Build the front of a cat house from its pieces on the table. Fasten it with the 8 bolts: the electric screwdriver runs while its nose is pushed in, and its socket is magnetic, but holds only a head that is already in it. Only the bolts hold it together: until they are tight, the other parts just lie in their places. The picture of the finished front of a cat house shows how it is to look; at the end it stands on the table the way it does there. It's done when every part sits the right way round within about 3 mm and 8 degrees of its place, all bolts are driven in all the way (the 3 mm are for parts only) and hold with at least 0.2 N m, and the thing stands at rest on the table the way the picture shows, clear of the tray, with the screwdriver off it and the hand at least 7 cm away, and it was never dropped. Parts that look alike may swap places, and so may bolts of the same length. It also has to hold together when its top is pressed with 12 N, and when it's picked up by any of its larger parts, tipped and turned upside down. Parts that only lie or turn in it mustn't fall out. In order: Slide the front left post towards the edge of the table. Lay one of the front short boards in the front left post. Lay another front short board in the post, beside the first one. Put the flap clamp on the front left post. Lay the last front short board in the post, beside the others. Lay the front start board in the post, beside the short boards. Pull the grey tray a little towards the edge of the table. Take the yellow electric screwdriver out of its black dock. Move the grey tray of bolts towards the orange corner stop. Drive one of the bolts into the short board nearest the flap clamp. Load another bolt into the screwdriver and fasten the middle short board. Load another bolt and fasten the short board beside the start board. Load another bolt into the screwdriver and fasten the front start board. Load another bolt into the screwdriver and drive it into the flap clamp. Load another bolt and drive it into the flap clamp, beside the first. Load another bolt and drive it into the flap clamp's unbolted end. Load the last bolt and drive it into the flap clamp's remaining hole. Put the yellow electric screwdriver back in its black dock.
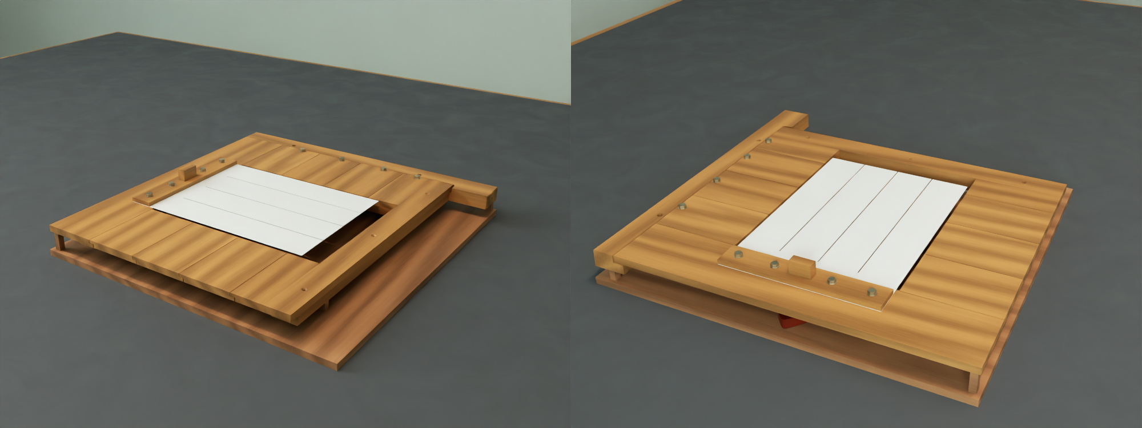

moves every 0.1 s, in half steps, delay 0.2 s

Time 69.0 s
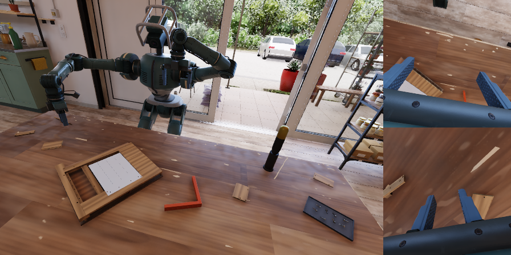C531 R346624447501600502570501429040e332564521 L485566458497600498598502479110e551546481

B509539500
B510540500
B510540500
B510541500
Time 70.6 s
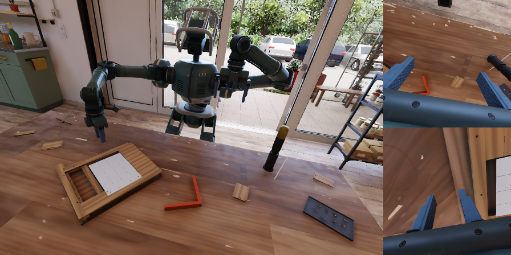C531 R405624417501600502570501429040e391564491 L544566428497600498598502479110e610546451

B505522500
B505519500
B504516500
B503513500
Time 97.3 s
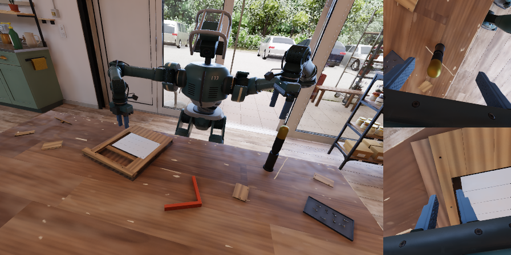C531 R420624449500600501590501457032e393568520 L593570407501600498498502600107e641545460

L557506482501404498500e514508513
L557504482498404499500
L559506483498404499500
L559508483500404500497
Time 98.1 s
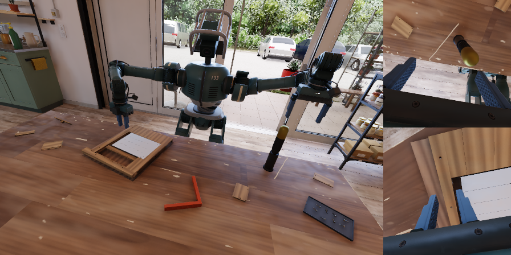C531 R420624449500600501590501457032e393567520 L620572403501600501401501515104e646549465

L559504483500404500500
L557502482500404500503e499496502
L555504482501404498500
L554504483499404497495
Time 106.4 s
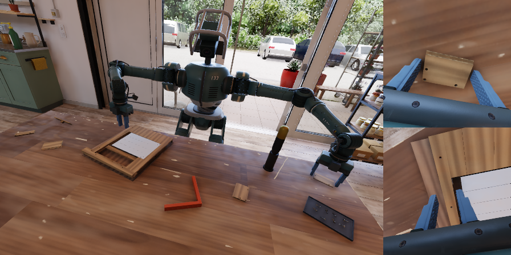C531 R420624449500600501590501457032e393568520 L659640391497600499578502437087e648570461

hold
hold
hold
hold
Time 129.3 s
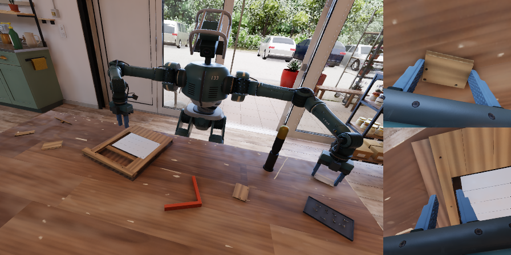C531 R420622449500600501590501457032e393567520 L659639391497600500578502437076e648569461

R500438500e500436500 L502438501e501440503
R500436500e500436500 L500436500e500436500
R500440500e500440500 L500440500e500438500
R500446500e498444499 L500446500e500444500
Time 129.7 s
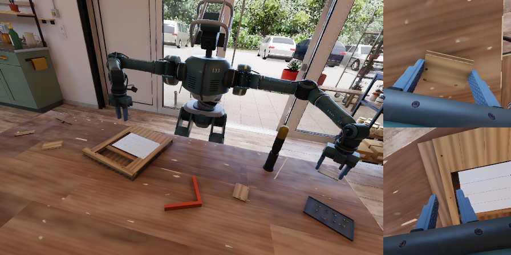C531 R420611449500600501590501457032e393555520 L659627391497600499578502437076e648558461

R500458500e498456499 L500458500e502456501
R500474500 L500474500
hold
R500498500 L500498500
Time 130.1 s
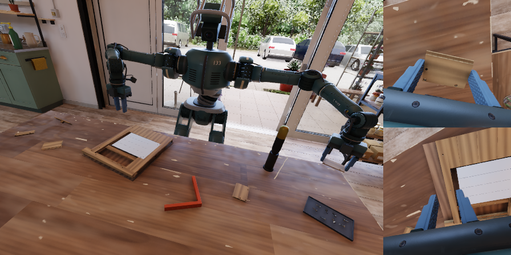C531 R420600449500600501590501457032e393544520 L659616391497600499578502437076e648547461

hold
hold
hold
hold
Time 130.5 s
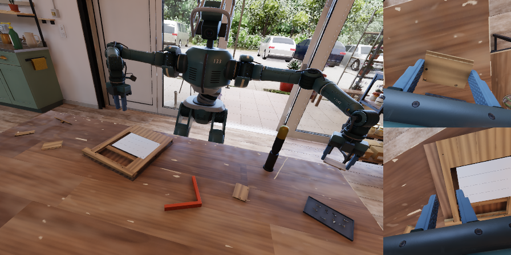C531 R420599449500600501590501457032e393543520 L659615391497600499578502437076e648546461

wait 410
R507496499500510496505 L497488501500506500500
R522490495497530488500 L492468503500518500500
R539486492499554479500 L482442505500532500500e511502519
R553484492502572472500 L473418510500546500500
R558482490505580467500 L470406512500554500500
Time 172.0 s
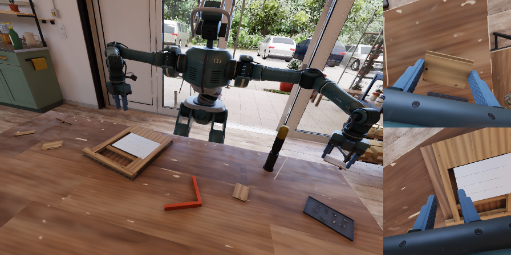C531 R422597448504600500586497449037e393543520 L659612391497600500574502433076e649546463

R561480489508582464500 L466400511500560500500
R561478489513580464504 L466402511500560500500
R562476489520580463500 L464402512502560501500
R560476490525580461505 L450410516502562505500
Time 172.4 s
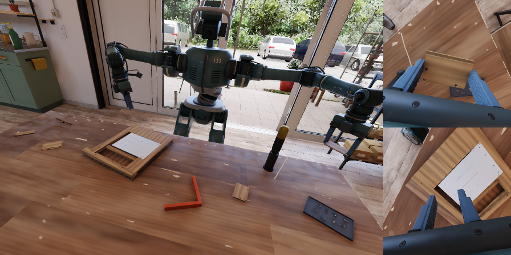C531 R431594446522597496551485415037e393543520 L654596393497600500549501413076e651545467

R561476489528578460500e501496503 L431422521500564513500
R558476490530576459503 L414440524501564522500
R558470490535570459500 L404460526501560527500e498490499
R556472489540568457500 L396476529500556533500
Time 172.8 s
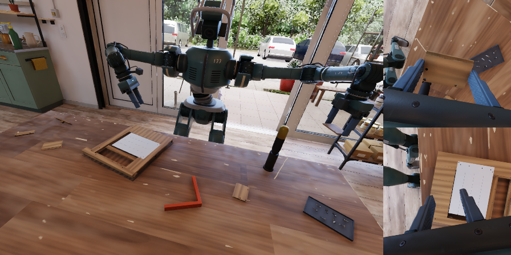C531 R445589444547588490485497401044e393543520 L644574397494600502500502400076e651542467

R556476489545566457500 L390488532498550537500
R558478490548562454505 L387498533497548540500
R558474490551558453500 L387498529492546540500
R558474490555556453503 L381498528489544541500
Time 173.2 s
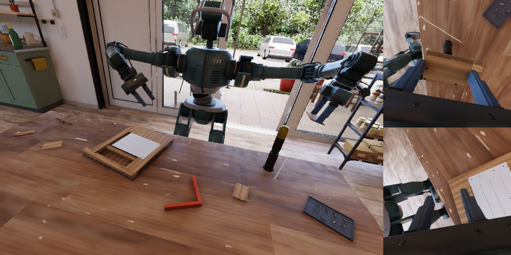C531 R456584442565574485444534425047e393543520 L624568403474596507460496409076e651541467

R556472489557552454500 L378498529488542541500
R558474490560548453500e502496486 L379500532484542543500
R558474490562544452500 L383502533481540544500
R558472490568538450505 L383500533479538545500
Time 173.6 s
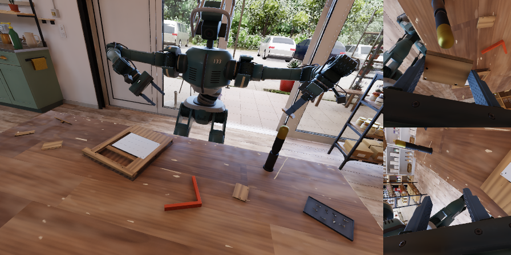C531 R468579440580556481441575471055e394544518 L601568409452587513436475427076e651544468

R556472489568534450500 L386496531479536545500
R552472487569530451500 L387494529477534544500e495500491
R551474486569524451500 L388494527472530545500
R551474486570520449505e508506464 L386492526470526546500
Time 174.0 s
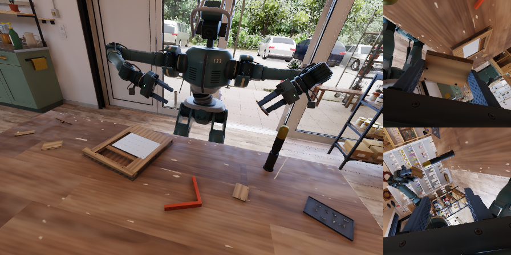C531 R481574438591535478471592527060e394543513 L577569415432571518430445454076e651545467

R552472487572516450500 L385492528469526547500
R546474491565510455500 L392492529467522546500
R538478494555504462500 L393492530465520546500
R526486497537502473500 L392492529465516546500
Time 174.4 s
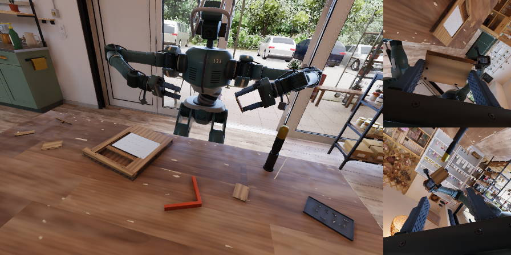C531 R492568436596513477508568572065e396545506 L553568420417551521445418483076e649545463

L392496527465514546500e466518451
R502500501504500497504e501500498 L392498527463510547500
R498498499 L396496529463506547504
R500498500500500500497 L408496527466504544500
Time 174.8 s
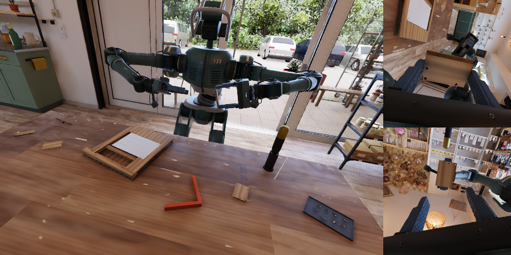C531 R498565435597501477521542588065e397548502 L530567426407528524474404513076e643548454

L425500522472500536500
L452498513483498523500
L478500505493498510500
hold
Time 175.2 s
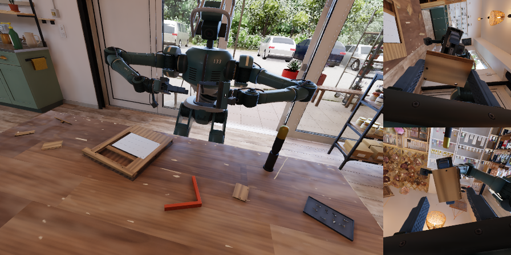C531 R498565435597501477521542588066e397547502 L511567431403506524503407537076e634558444

hold
L500500500500500500500
hold
hold
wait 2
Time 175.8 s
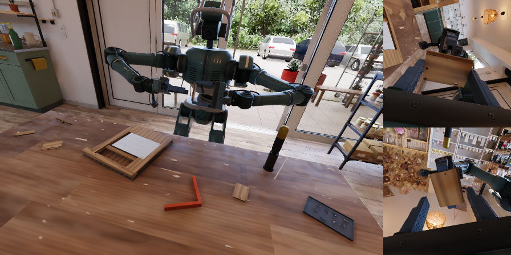C531 R498565435597501477521542588066e397547502 L508567432403502523507409540076e632561442

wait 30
R504500500500500500494
R518498495499498502500
R532498493499494502495
R530498492
R525500494
R515498496499498502500
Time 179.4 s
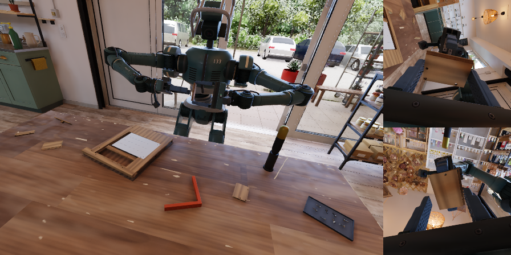C531 R501564434598501478519543588056e398547498 L508567432403502523507409540076e632561442

R510498498
R505500498500500500500
hold
hold
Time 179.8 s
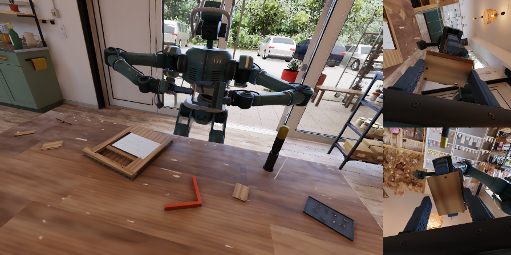C531 R505564433598502480517543589056e400547495 L508567432403502523507409540076e632561442

R500500500500500500489
hold
hold
hold
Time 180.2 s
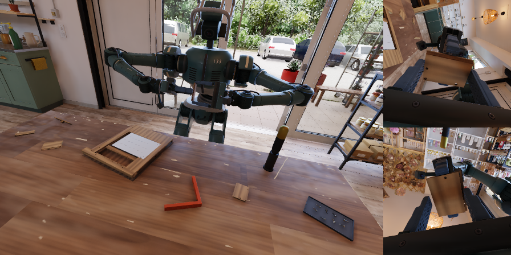C531 R505564433598502480518543589056e400547494 L508567432403502523507409540076e632561442

hold
R500500500500500500494
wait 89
L500500500500500500514
L500500500500500500512
hold
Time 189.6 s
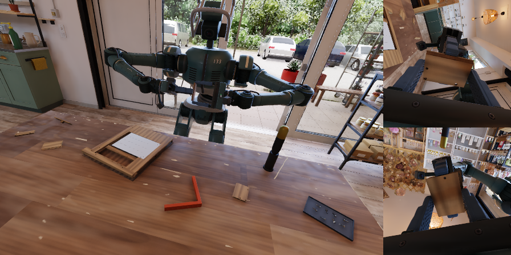C531 R505564433598502480517543589050e400547494 L508567431403502523507409541076e632561442

hold
L508500497
L525500494
R494506495499500506500 L540500490
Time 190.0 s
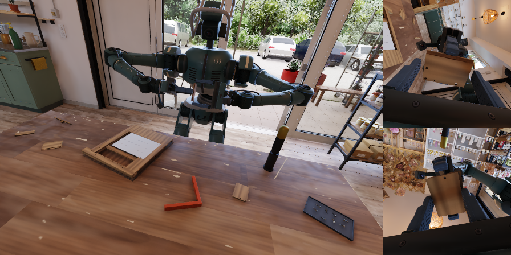C531 R505564433598502480517543589049e400547494 L508567432403502523507409541088e632561442

R480522486494500517500 L544502492
R460542477490498531500 L540510486495502496500
R441562470487494542500 L534524474482502487500
R429574462484492552500 L534542456467502476505
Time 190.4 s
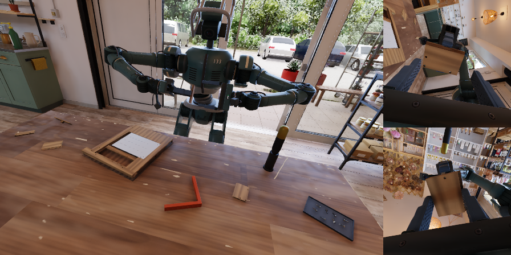C531 R502567431598509480514546587050e400545495 L516567430403503523507409541088e637561447

R425578458485490555500 L536556442455506468500
R423580457484488557500 L542566429450510461500
R426576456487486556500e524470467 L546568425447514458500
R426572456487482556500e526484464 L550568422447518458500
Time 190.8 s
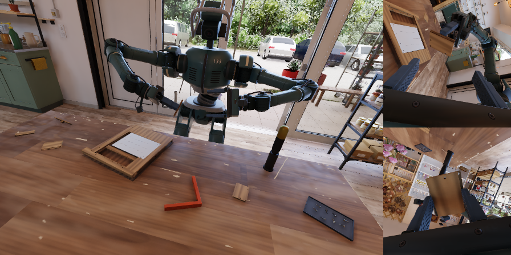C531 R489580425591537483493556583049e402536493 L523574421405522522495419559093e638556448

R424572455489480557500e526496459 L554570422447522458500
R423570457490478555500e526506459 L554572423451526455505
R420568458492476554500e529508456 L552568423453530454500
R418570459495476553500e534514452 L551568424457532455500
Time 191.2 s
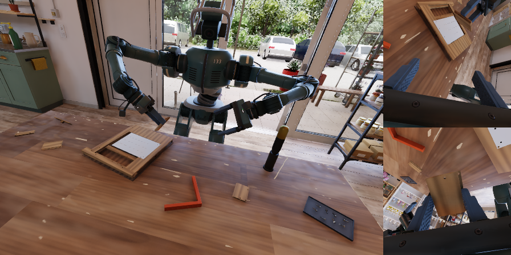C531 R473596415571569488460554574049e407533486 L533588404420557518485450585093e634551444

R417570456498474552500 L552564423459536455500
R419570456500472553500e544526443 L554562423462538454500
R421566456500470551500 L554562423465540453500
R429560462502474543500 L553564425472542452504
